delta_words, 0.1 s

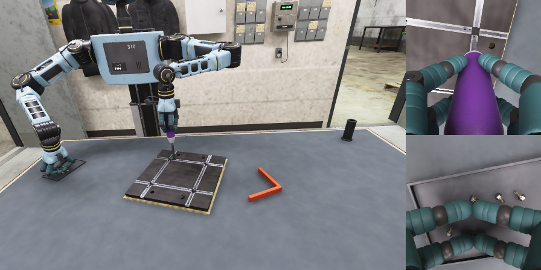R -657 548 761, -16 98 10, 52 0 86, 0, tips 19 -8 108, 19 7 107, -19 7 107, -19 -7 107. L -152 372 789, -2 100 0, 15 1 99, 10, tips 21 12 130, 19 -14 130, -19 -7 128, -19 7 128. Base. Camera 548, -2 46 89, 100 5 0

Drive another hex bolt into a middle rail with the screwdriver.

R right 0t500501500i500499500m500498500r500502500 L down 3 close 10t498487494i498521490m498515492r500486492 B500500500
